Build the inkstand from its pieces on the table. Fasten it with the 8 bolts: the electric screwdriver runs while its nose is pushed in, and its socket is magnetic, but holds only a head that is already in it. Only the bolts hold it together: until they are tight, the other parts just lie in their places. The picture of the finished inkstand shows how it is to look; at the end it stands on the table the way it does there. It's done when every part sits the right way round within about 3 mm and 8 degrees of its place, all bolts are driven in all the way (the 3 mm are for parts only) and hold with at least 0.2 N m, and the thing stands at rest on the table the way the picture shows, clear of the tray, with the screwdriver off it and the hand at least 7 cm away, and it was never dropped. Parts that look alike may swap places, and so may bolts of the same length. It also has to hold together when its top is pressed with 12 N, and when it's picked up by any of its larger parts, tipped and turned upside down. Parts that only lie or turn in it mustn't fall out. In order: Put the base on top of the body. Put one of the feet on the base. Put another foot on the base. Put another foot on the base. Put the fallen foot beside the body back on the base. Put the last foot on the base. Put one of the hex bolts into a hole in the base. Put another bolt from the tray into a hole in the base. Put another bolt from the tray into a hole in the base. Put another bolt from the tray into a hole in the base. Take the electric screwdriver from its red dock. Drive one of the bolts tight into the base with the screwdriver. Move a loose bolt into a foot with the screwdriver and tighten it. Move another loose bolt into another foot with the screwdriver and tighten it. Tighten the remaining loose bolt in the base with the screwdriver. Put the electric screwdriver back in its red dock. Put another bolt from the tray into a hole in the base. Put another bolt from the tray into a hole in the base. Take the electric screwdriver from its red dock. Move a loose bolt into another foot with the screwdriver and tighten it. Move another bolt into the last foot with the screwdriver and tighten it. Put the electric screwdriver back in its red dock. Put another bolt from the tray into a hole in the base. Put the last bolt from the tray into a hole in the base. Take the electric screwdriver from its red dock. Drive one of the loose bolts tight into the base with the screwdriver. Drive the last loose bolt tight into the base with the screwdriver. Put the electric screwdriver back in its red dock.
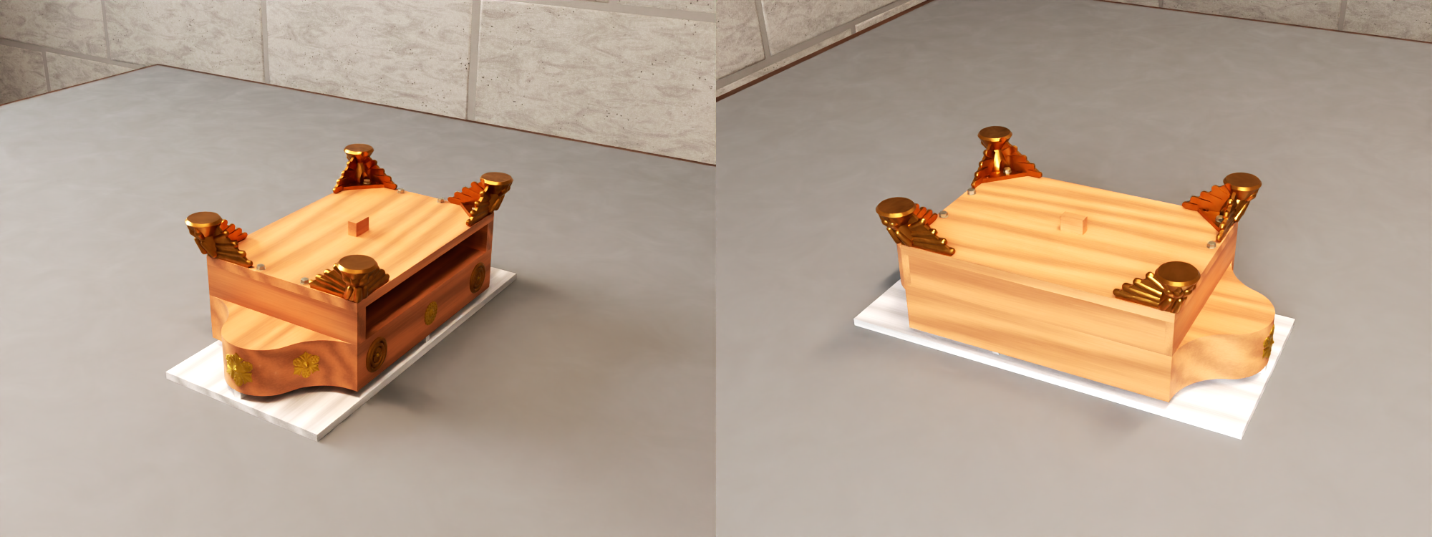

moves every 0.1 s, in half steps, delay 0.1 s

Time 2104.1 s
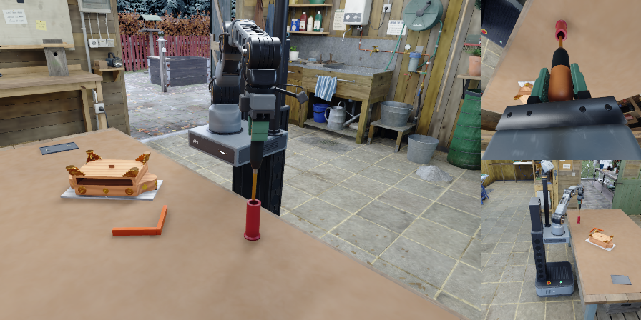C523 R511563441499600501515501401033e495508525

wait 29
R500500500
R500504500
R500510500
R502520501
R503530499
R503542499
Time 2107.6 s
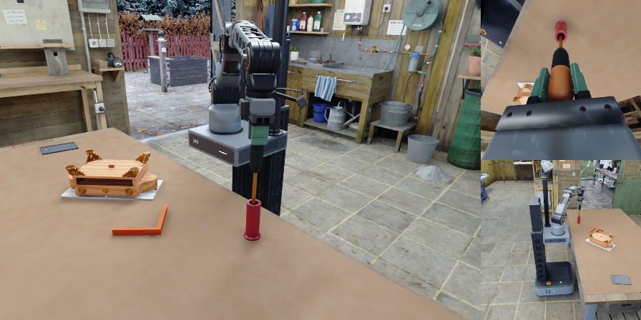C523 R511568441499600501515501401033e496509524

R500552500
R499558502
R500558500
R500554500
R502548501
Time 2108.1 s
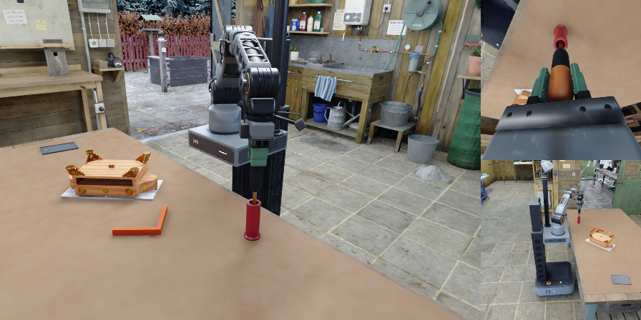C523 R512583441499600501515501401033e496512522

R499534502
R499520502
R499508502
hold
hold
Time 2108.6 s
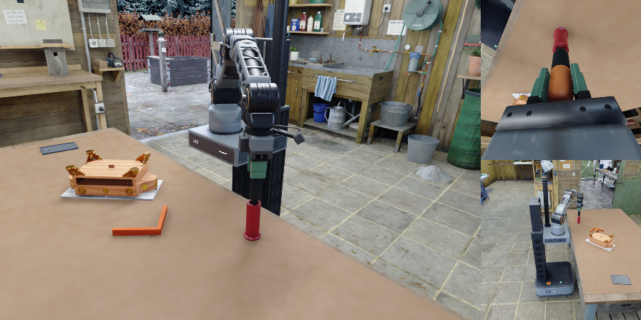C523 R512588441499600501515501401033e496513521

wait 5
R500500500
R500502500
R499506502
R497506501
R497506501
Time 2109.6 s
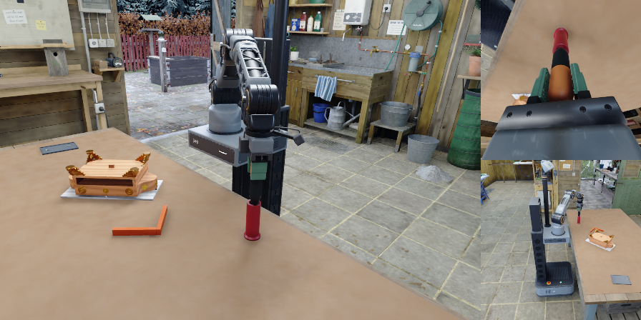C523 R512590441499600501515501401033e496514520

R500506500
R502506501
R502506501499500497500
R502506501499500497500
R503506499
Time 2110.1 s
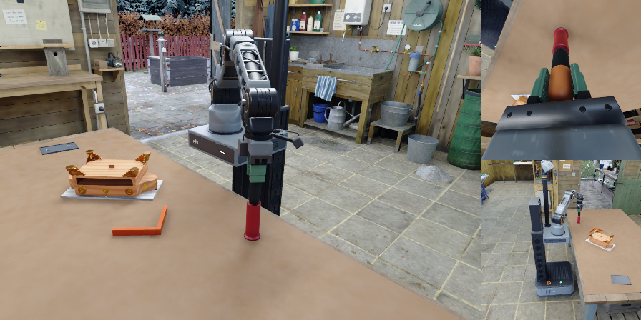C523 R511591441499600500515501401033e496514520

R500498500500500500500
R502498501
hold
hold
hold
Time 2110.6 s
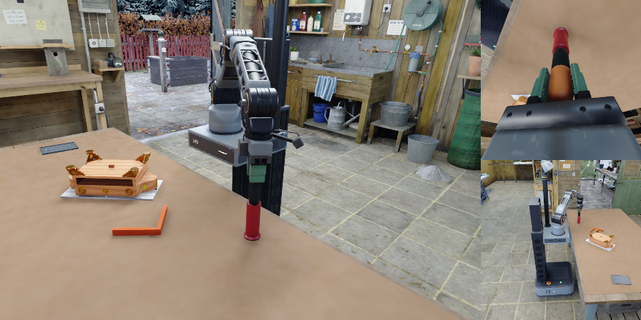C523 R511591441498600500515501401033e496514520

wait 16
R503498499499500497514
R503500499
hold
hold
R500500500501500498500
hold
hold
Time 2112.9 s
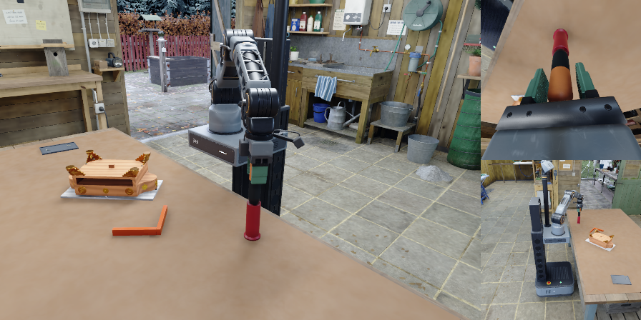C523 R512591441499600500515501401047e496514520

hold
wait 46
R500498500
R500492500
R500482500
R500464500
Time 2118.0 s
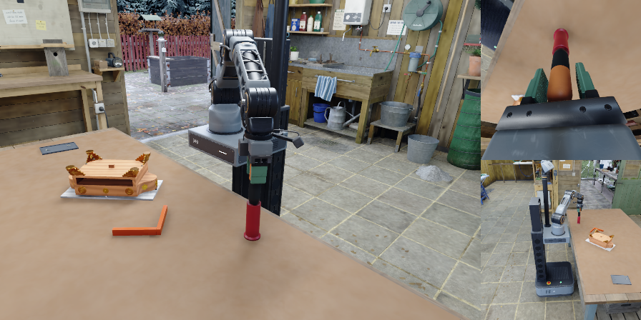C523 R511590441499600501515501401047e496514521

R500450500
R494438506500502500500
R487430513499508497500
R475430527498516496500
R462436540499524495500
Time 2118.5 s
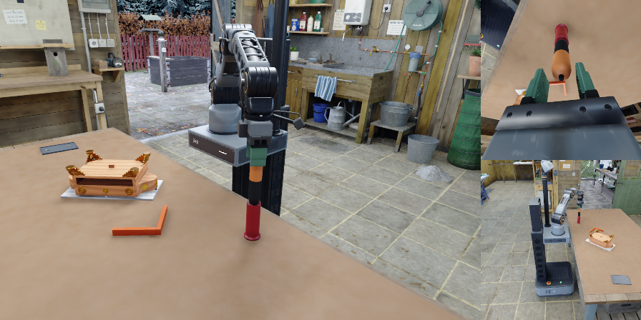C523 R510576443500600500511500401047e494506526

R450446556498532492500
R440456569496538491500
R434464579496544491500
R431470584496546491500
R430476586496548488500
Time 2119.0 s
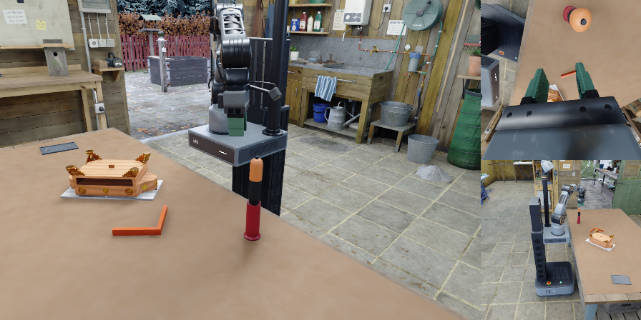C523 R495564460507600495478497402047e486491547

R427480587496548488500
R427486587497548489500
R427490587497548489500
R428494585496546491500
R431496580496544491500
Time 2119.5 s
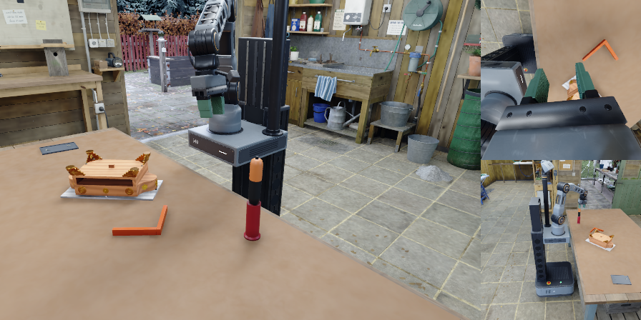C523 R477560482514598486439497421047e482483571

R441500567498540492500
R454502554499532495500
R468502537498522496500
R481502524499512497500
R491502511501506498500
